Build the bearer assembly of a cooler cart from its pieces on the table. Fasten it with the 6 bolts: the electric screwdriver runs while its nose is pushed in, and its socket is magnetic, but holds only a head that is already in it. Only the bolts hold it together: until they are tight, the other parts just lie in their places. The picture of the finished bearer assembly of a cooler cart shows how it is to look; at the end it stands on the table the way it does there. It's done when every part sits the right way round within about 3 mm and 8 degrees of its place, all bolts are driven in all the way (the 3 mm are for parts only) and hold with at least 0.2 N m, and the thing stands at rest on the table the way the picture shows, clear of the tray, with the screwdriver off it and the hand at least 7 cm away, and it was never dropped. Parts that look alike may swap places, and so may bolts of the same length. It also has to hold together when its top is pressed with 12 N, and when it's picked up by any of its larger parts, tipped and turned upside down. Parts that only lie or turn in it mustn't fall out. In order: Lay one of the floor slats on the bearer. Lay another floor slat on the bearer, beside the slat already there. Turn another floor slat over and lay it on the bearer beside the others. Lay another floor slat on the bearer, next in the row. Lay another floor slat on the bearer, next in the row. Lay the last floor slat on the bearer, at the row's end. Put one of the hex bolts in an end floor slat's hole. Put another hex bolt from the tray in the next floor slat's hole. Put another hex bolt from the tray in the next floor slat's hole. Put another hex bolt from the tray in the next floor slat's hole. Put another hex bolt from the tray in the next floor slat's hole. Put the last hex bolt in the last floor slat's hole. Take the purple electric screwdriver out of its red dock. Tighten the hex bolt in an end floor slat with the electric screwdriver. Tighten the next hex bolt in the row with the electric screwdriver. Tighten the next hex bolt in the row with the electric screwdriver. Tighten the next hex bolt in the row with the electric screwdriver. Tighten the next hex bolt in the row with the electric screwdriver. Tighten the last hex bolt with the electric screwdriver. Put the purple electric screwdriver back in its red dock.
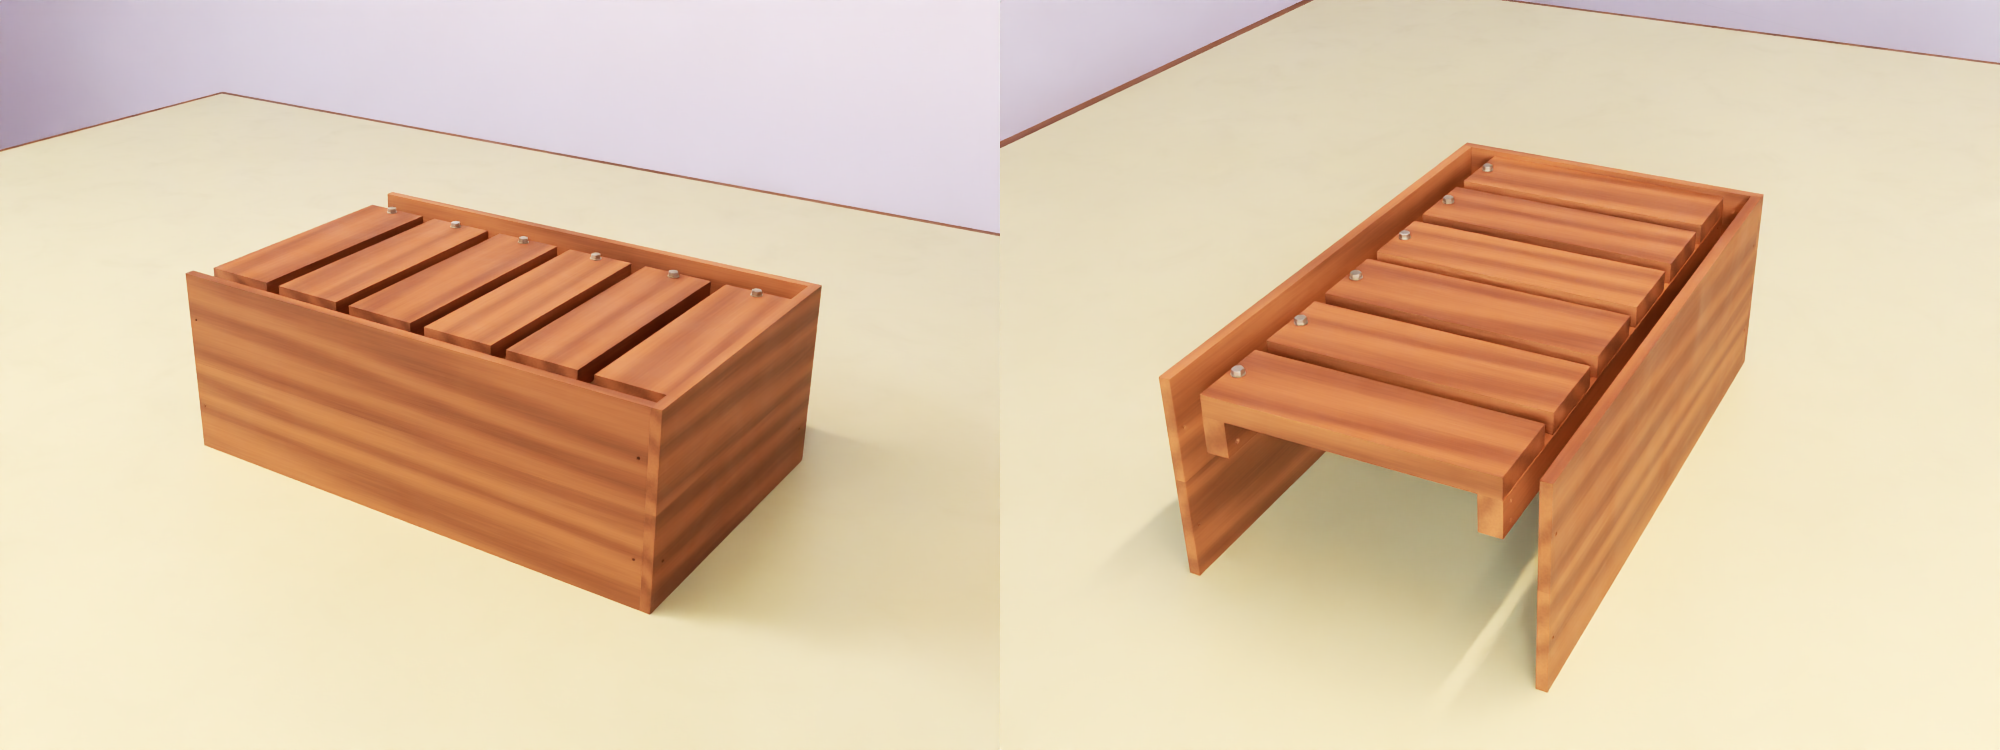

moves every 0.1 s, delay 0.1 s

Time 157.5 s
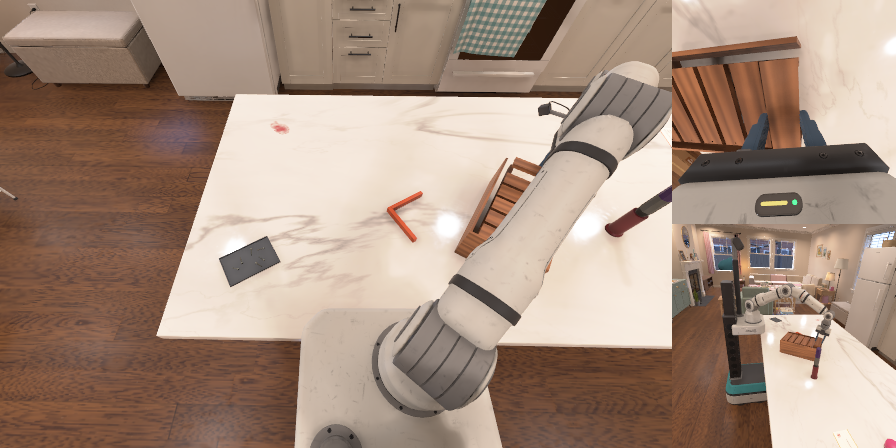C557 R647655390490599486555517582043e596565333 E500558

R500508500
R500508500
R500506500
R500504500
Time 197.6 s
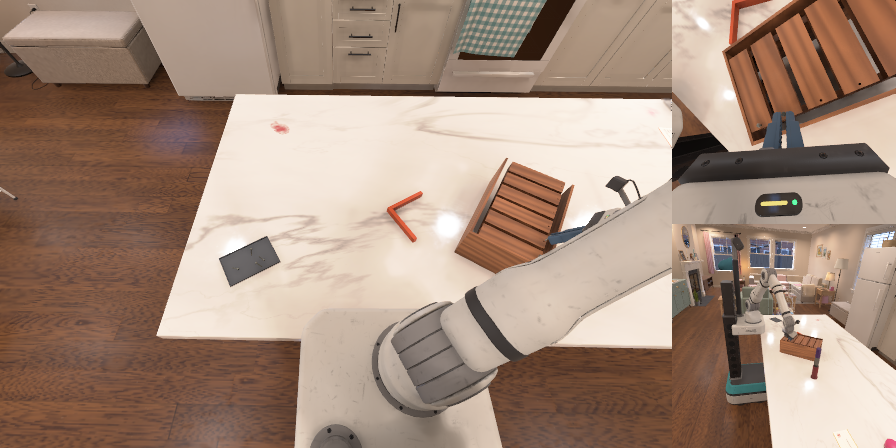C557 R632654335451584523575527560006e602538295 E500558

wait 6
R500501500
R500502500
R500503500
R500504500
R500504500
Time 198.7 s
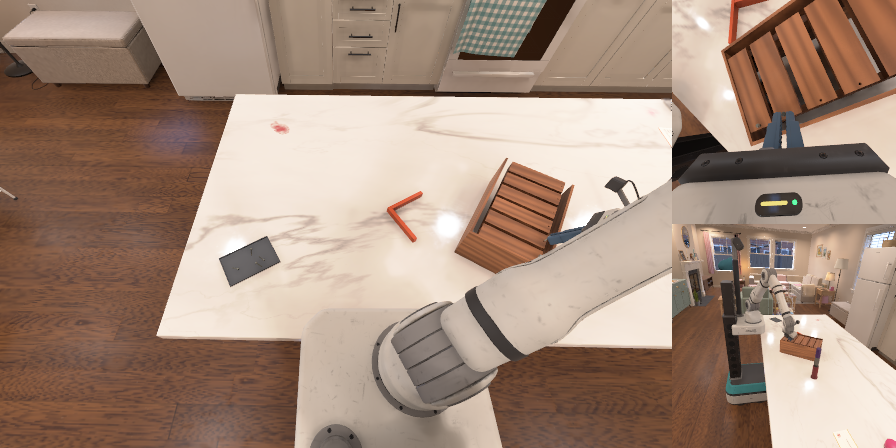C557 R632655335451584523575527560006e602539295 E500558

R500503500
R500502500
R500502500
hold
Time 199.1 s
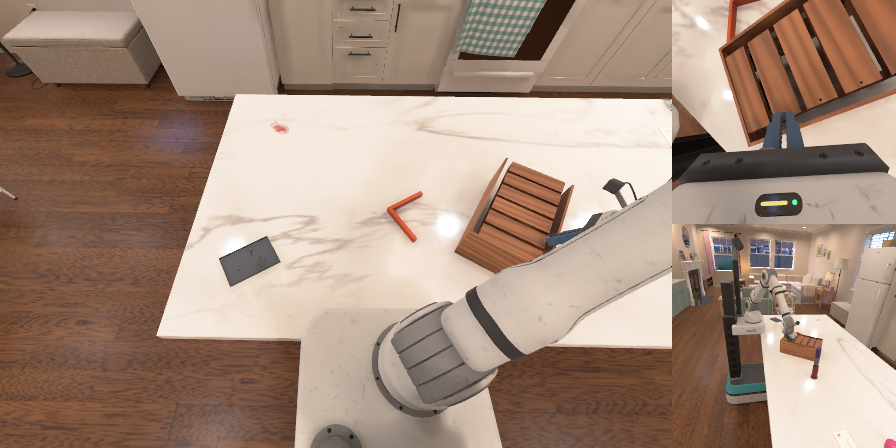C557 R632656335451584523575527560006e603539295 E500558

R500501500
hold
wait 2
R499500500500500500515
R499500500500500500506
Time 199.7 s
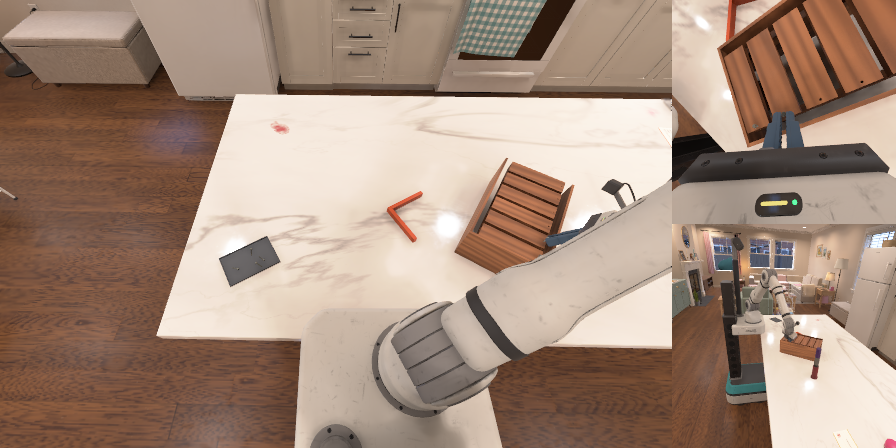C557 R632657335451584523575527560006e603540295 E500558

R500499500
hold
hold
hold
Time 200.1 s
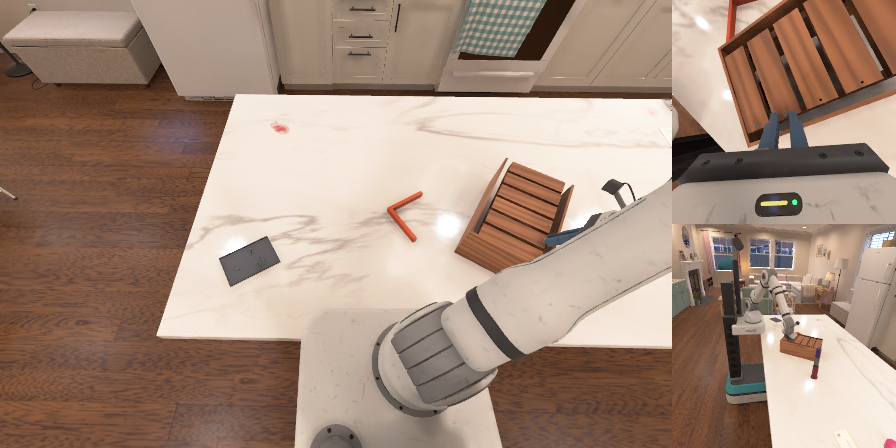C557 R632656335451584523575527560012e603540295 E500558

hold
hold
hold
hold
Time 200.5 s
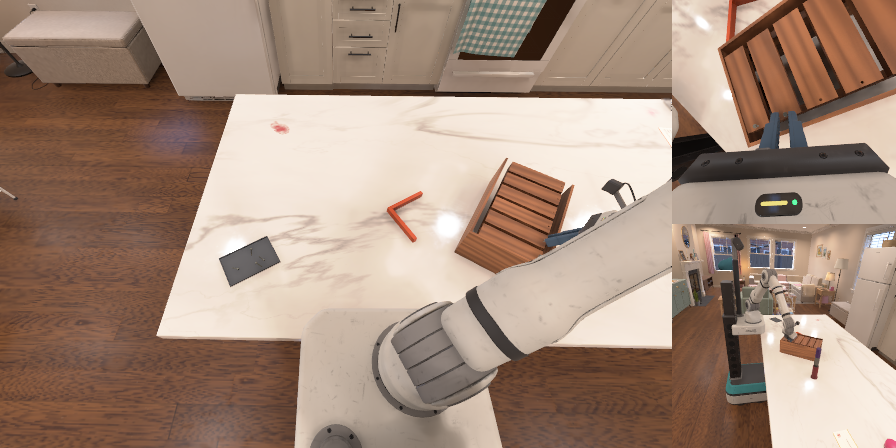C557 R632656335451584523575527560012e603540295 E500558

hold
hold
hold
hold
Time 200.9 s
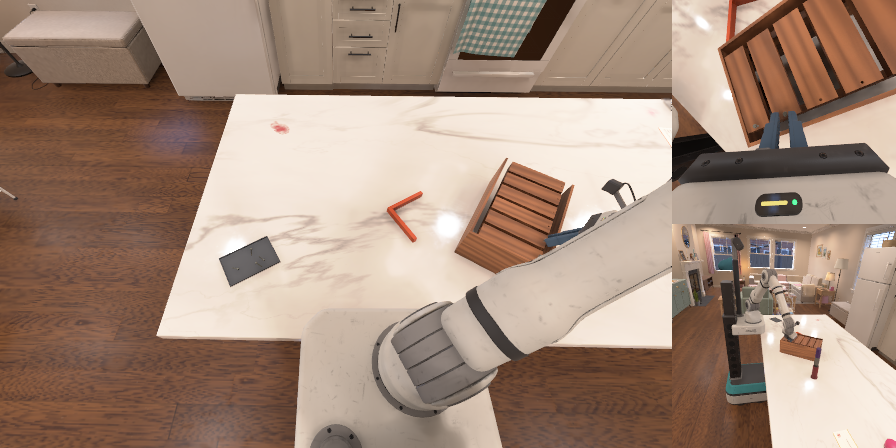C557 R632657335451584523575527560012e603540295 E500558

hold
hold
hold
hold
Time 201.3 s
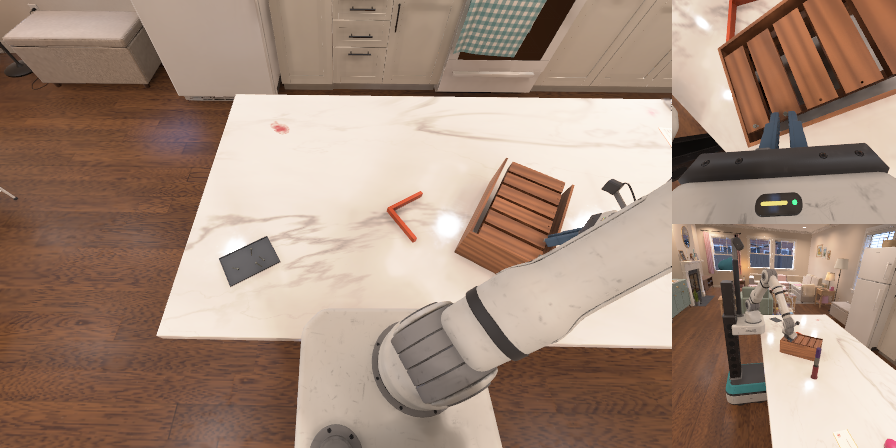C557 R632657335451584523575527560012e603540295 E500558

hold
hold
hold
hold
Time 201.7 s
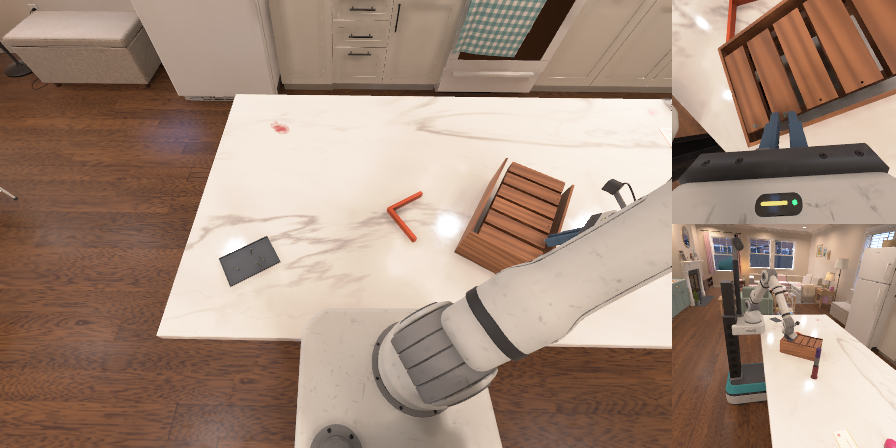C557 R632657335451584523575527560012e603540295 E500558

hold
hold
hold
hold
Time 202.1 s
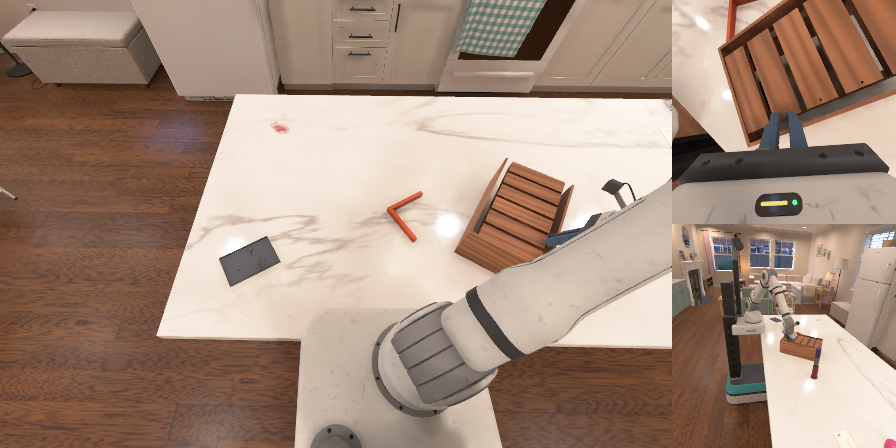C557 R632657335451584523575527560012e603540295 E500558

hold
hold
hold
hold
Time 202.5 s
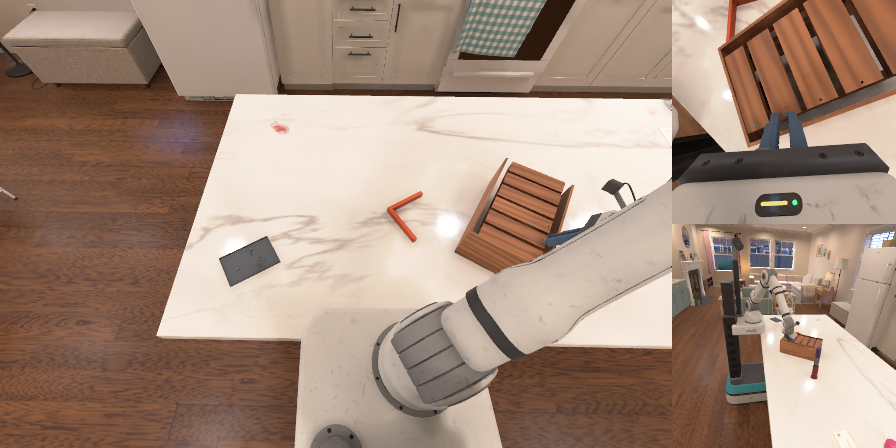C557 R632657335451584523575527560012e603540295 E500558

hold
hold
hold
hold
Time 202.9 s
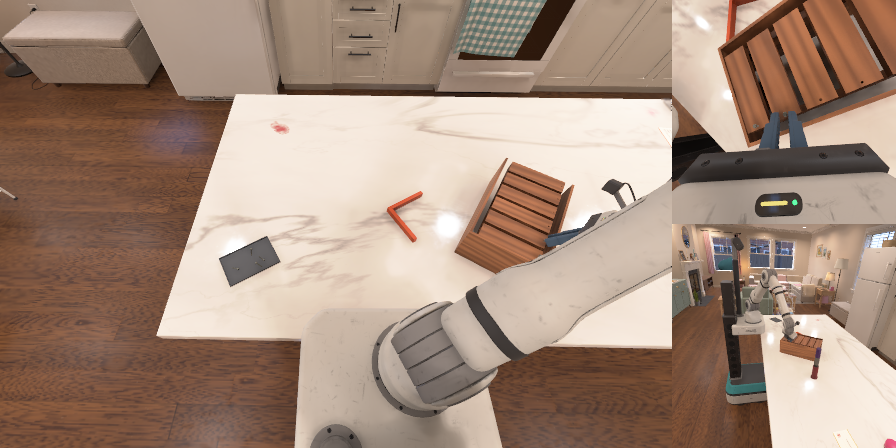C557 R632657335451584523575527560012e603540295 E500558

hold
hold
hold
hold
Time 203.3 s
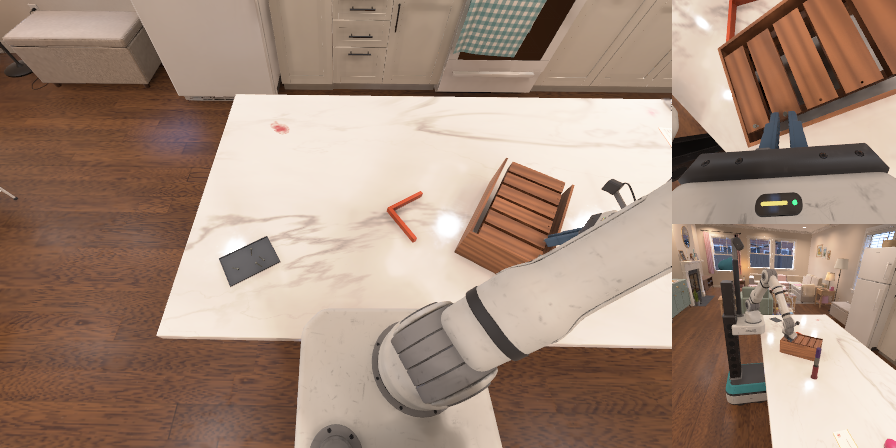C557 R632657335451584523575527560012e603540295 E500558

hold
hold
hold
hold
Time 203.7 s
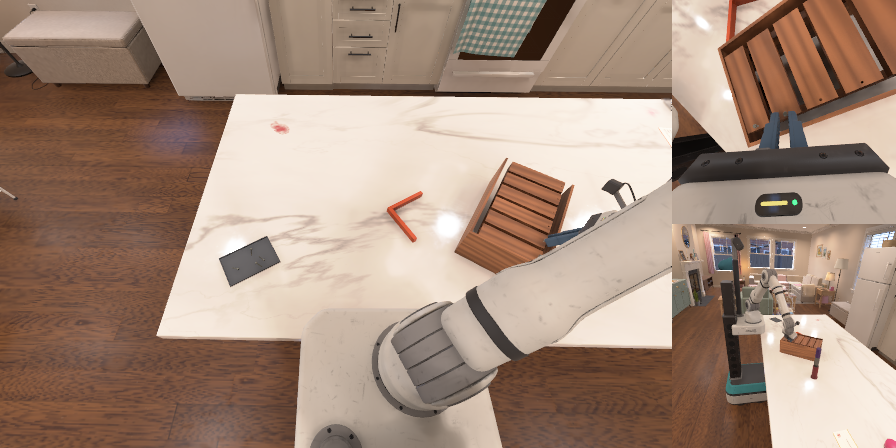C557 R632657335451584523575527560012e603540295 E500558

hold
hold
hold
hold
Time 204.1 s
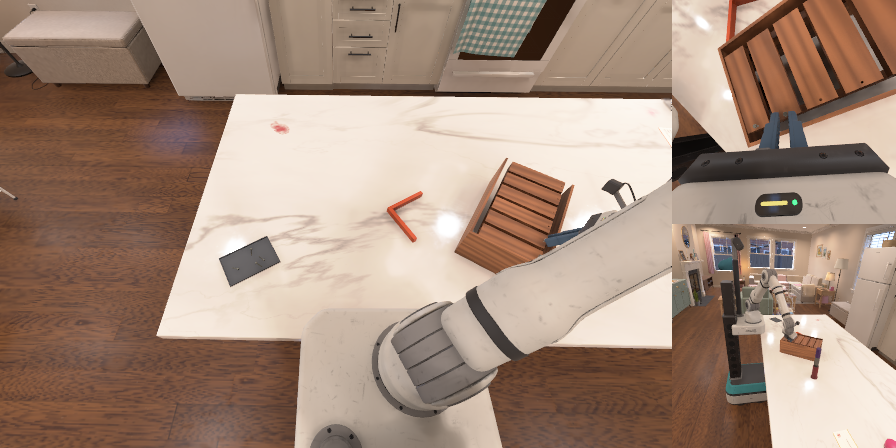C557 R632657335451584523575527560012e603540295 E500558

hold
hold
hold
hold
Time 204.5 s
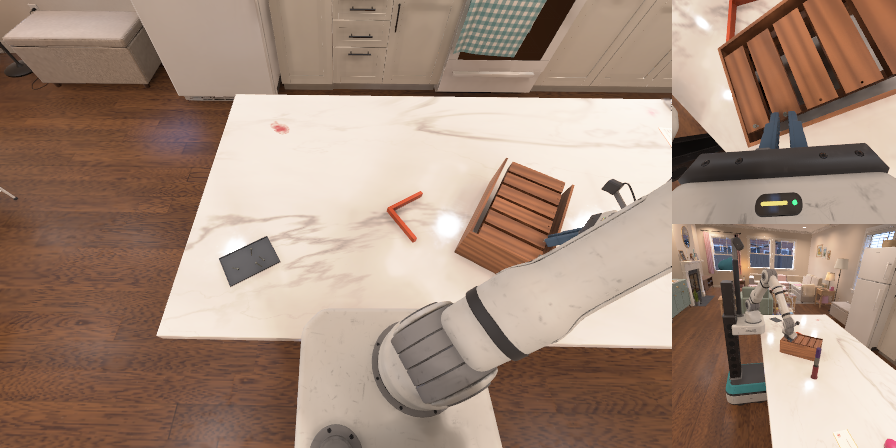C557 R632657335451584523575527560012e603540295 E500558

hold
hold
hold
hold
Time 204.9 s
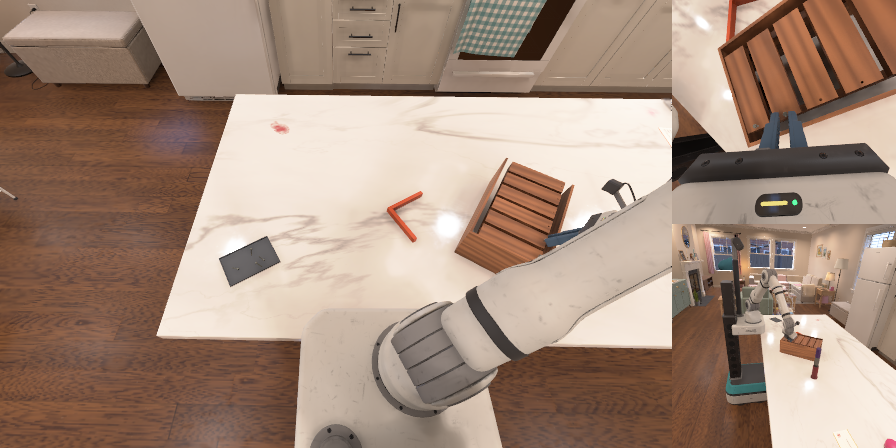C557 R632657335451584523575527560012e603540295 E500558

R500498500
R499496500
R495492500499500499500
R490489500498500498500
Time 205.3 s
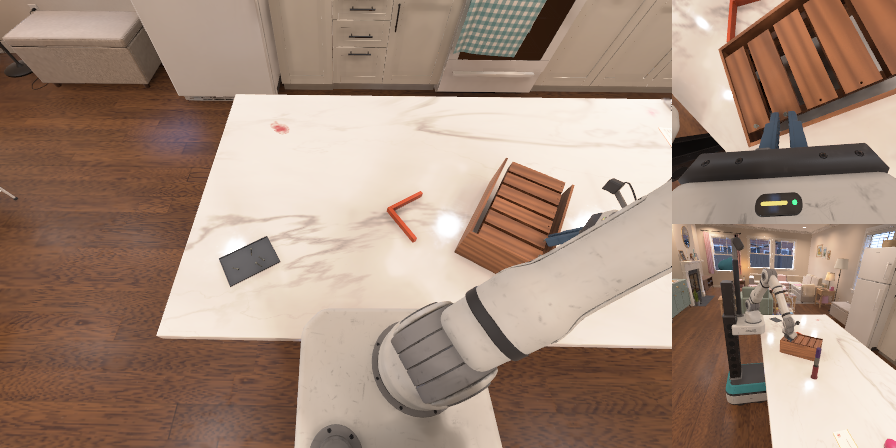C557 R632656335451584523575527560012e603539295 E500558

R480486501497500496500
R471487501496501495500
R460489502495501494500
R453493502493501493500
